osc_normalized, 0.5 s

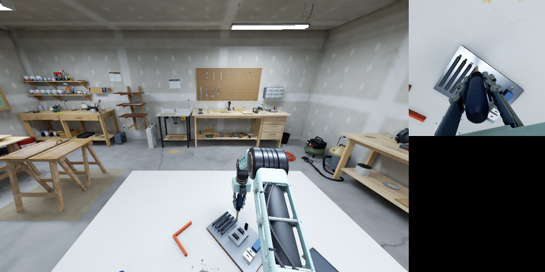R 625 -73 155, 0 0 -100, 0 -100 0, 29. Base. Camera 11 135 851, 93 0 -37, 0 -100 0

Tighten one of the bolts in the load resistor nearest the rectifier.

[-0.004, -0.001, -0.007, 0.000, 0.000, 0.000, 0.78, 0.000, 0.000, 0.000]
